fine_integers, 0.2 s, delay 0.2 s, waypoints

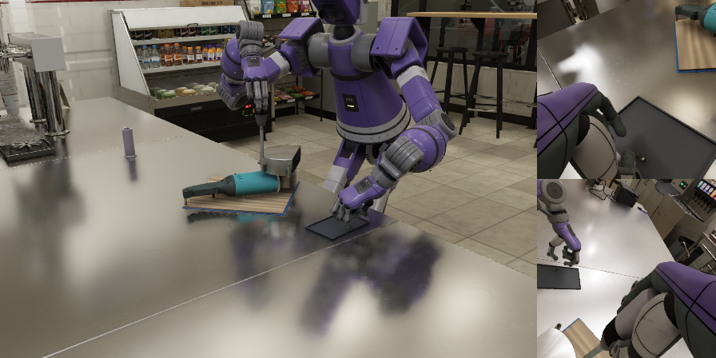R 524 -7 284, 0 5 -100, 73 68 3, 29, tips 15 22 124, 23 66 125, 7 67 126, -10 43 55. L 562 310 33, -21 -24 -95, -82 56 4, 11, tips 17 -29 106, 18 -65 108, 7 -44 74, -10 -40 66. Base. Camera 1578 892 572, -72 -60 -34, -63 77 -2
52350,-720,28428,-12398,-28684,-663,2936,1487,2208,12423,2343,6601,12515,660,6686,12594,-1004,4310,5545,56153,31048,3275,13300,-25029,1684,1054,1737,-2900,10612,1770,-6516,10777,664,-4391,7443,-982,-4033,6606,0,0,0

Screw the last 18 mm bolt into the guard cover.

52294,-724,28456,-12187,-28785,-675,1496,1823,5317,11422,2183,5208,12118,535,5083,11984,-1000,4290,5560,55767,30730,2277,13294,-25035,1694,998,1739,-2920,10617,1768,-6483,10711,661,-4398,7370,-982,-4031,6530,27,11,0
